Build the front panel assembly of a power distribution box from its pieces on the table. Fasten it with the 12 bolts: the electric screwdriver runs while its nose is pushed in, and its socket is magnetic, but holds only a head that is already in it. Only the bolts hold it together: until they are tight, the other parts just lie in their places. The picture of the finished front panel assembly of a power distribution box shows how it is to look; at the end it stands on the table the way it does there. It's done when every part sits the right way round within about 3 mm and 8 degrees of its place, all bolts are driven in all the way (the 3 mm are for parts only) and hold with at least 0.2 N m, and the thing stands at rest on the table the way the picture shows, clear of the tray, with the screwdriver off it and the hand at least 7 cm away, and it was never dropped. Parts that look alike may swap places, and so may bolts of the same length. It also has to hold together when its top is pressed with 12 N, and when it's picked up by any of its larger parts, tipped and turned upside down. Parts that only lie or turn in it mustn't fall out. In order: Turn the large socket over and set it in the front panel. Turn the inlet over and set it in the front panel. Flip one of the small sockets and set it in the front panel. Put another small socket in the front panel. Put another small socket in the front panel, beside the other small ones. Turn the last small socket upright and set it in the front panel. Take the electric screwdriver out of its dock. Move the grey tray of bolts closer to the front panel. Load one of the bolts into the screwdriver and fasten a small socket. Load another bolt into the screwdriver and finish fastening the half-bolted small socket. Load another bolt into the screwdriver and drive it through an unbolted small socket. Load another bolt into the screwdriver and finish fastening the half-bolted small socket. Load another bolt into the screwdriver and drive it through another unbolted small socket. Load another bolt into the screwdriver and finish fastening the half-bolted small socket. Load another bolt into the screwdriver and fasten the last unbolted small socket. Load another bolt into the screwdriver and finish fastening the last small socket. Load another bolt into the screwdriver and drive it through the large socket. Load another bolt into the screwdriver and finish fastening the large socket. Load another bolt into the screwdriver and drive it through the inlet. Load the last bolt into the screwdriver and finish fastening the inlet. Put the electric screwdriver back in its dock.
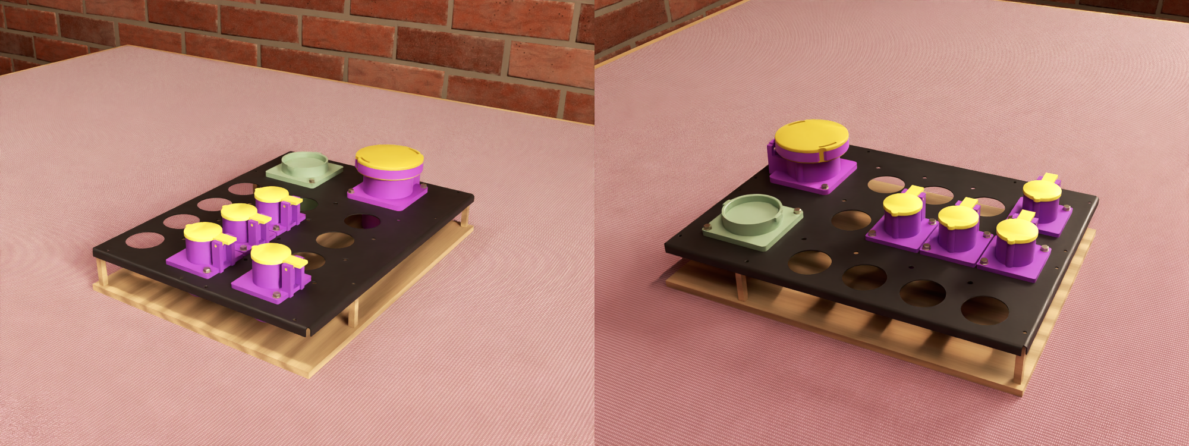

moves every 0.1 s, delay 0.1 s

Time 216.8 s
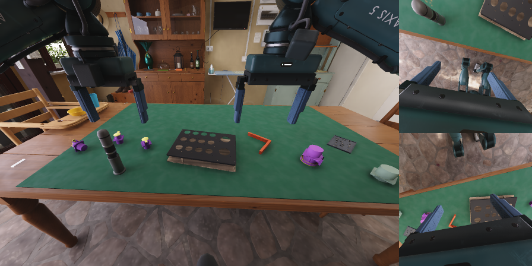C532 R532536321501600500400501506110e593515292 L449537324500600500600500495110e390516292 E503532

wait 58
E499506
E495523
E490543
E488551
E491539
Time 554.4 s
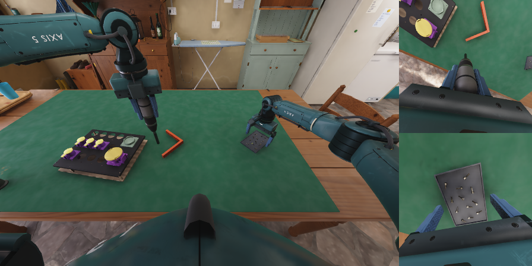C544 R572632375500600499437501578110e588559304 L457566337501600501597499525035e394514296 E500544

hold
hold
R500500500
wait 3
R500502499
R501503499
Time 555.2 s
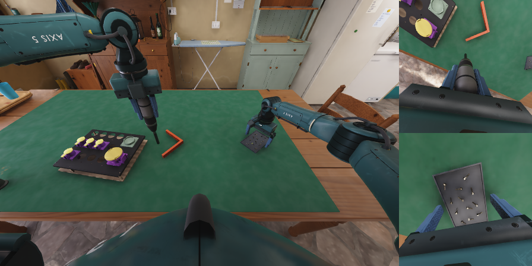C544 R573633375500600499437501578110e588560304 L457566337501600501597499525035e394514296 E500544

R501504499
R501503500
R500502500
R499501500
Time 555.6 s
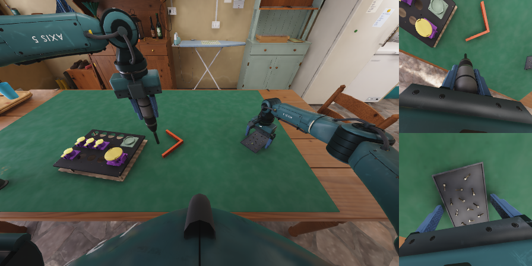C544 R573635375500600499437501578110e587560304 L457566337501600501597499525035e394514296 E500544

R499501500
R500502500
R501502500
R501502500
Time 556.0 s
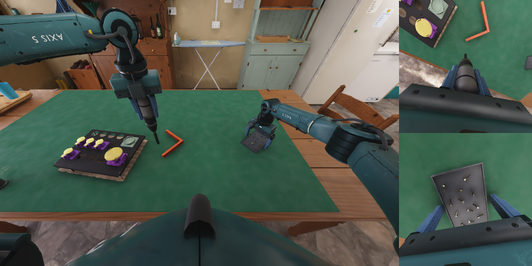C544 R573635375500600499437501578110e587561304 L457566337501600501597499525035e394514296 E500544

R501503500
R500500500500500500500
hold
hold
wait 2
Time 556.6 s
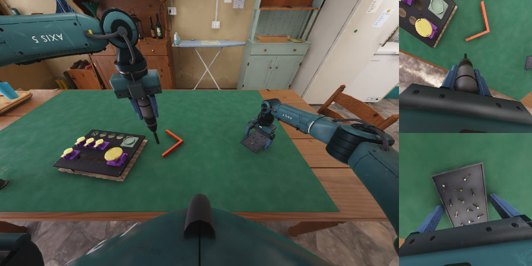C544 R573635375500600499437500578110e587561304 L457566337501600501597499525035e394514296 E500544

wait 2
R501499500
R501499500500500500460
R501499500500500500460
R500500499500500500460
R500500499500500500460
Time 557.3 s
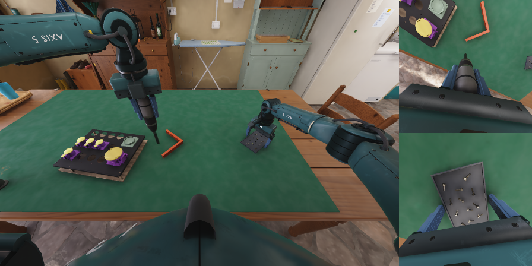C544 R573635375500600499437500578096e587560304 L457566337501600501597499525035e394514296 E500544

R500500499500500500490
R500500499500500500490
R500500500500500500490
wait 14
R500498499
R500496500
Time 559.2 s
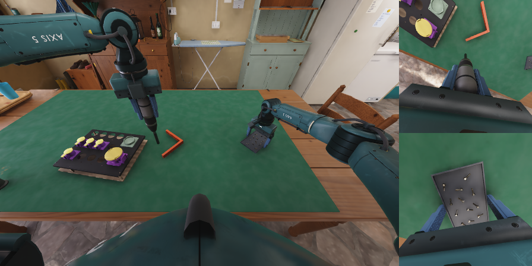C544 R573635375500600499437500578096e588560303 L457566337501600501597499525035e394514295 E500544

R500493500
R500489498500499500500
R498485496500496500500
R497482491500494500500
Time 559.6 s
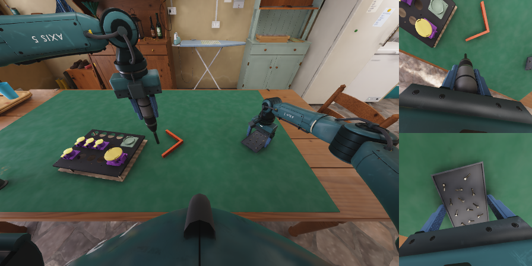C544 R573633374500600499435501576096e589559303 L457566337501600501597499525035e393514295 E500544

R496484486500491500500
R496487481500488500500
R494490475500484500500
R493491471500481500500
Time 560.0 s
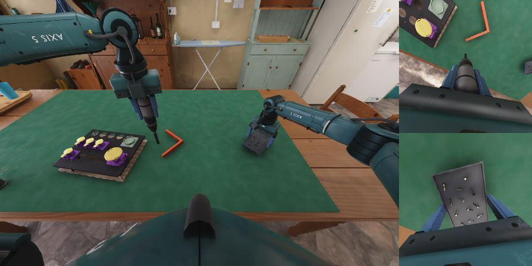C544 R571628366501600499423501564096e598557298 L457566337501600501597499525035e394514295 E500544

R492492468500480500500
R492493467500479501500
R493493467500479501500
R493494467500479500500
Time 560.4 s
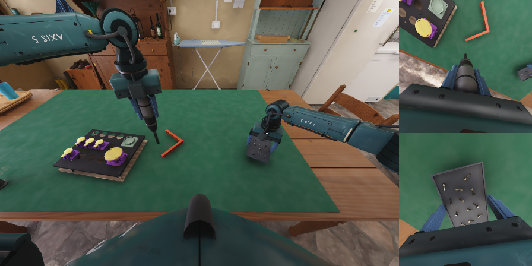C544 R567626353500600500407500538096e607555290 L457566337501600501597499525035e393514295 E500544

R492493467500479500500
R492493467499479500500
R493493468499479500500
R493493469500479500500
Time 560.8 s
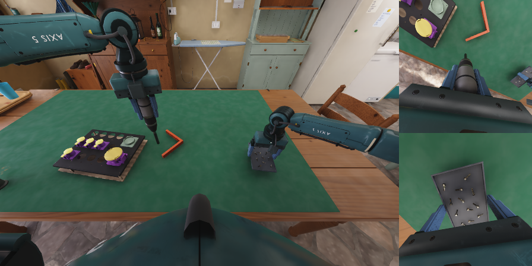C544 R564625339501600499400501507096e613553284 L457566337501600501597499525035e394514295 E500544

R493493471500481500500
R494494474500483500500
R495495479499487500500
R496496483499490500500
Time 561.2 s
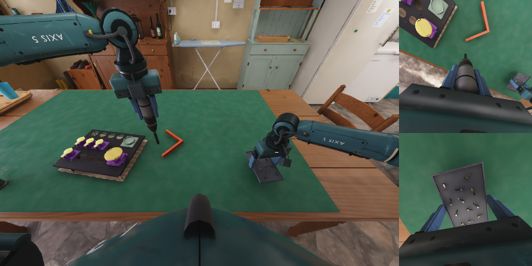C544 R562623328501600500402501482096e617552279 L457566337501600501597499525035e394514295 E500544

R498496488500493500500
R499496492500496500500
R499496497500498500500
hold
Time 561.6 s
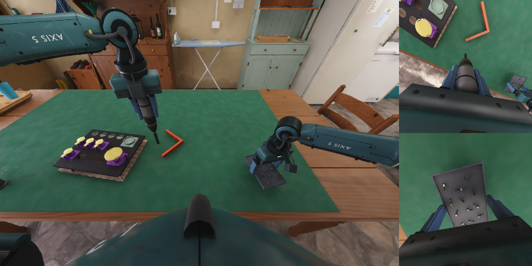C544 R561623324501600499403500475096e618552278 L457566337501600501597499525035e394514295 E500544

R500497500
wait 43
B500502500
B500505500
B500510500
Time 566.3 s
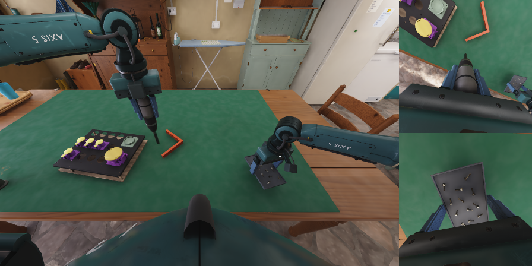C544 R561623324501600499403500475096e617552278 L457566337500600501597499525035e393514295 E500544

B500514500
B500518500
B500521500
B500525500
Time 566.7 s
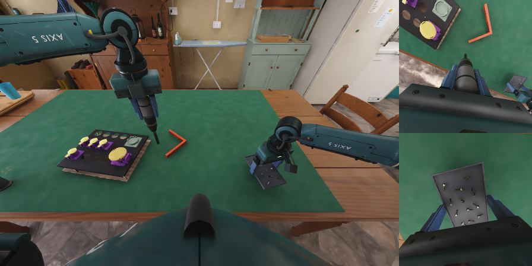C544 R561623324501600499403500475096e616552278 L457566337500600501597499525035e392514295 E500544

B500528500
B500531500
B500533500
B500535500
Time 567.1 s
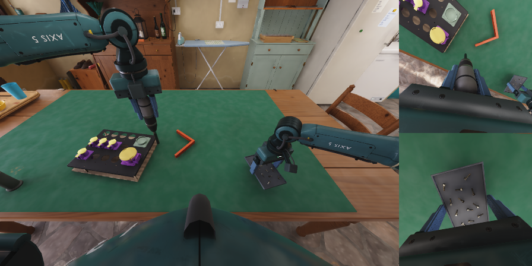C544 R561623324501600499403500475096e616552278 L457566337500600501597499525035e392514295 E500544

B500537500
B500539500
B500539500
B500540500
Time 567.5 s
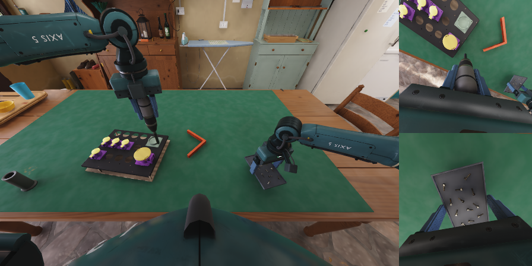C544 R561623324501600499403501475096e616552278 L457566337501600501597499525035e391514295 E500544

B500540500
B500539500
B500538500
B500536500
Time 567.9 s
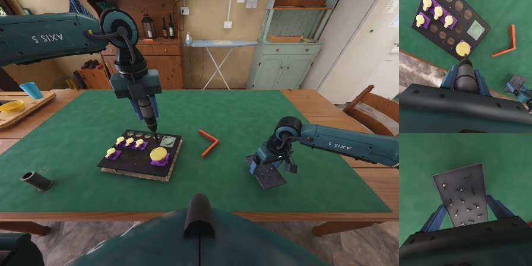C544 R561623324501600499403501475096e616552278 L457566337501600501597499525035e392514295 E500544

B500534500
B500532500
B500530500
B500527500
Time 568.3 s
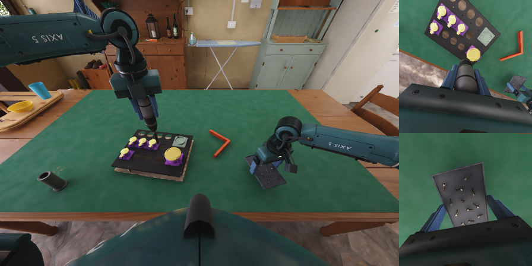C544 R561623324501600499403501475096e616552278 L457566337501600501597499525035e392514295 E500544

B500524500
B500520500
B500516500
B500512500
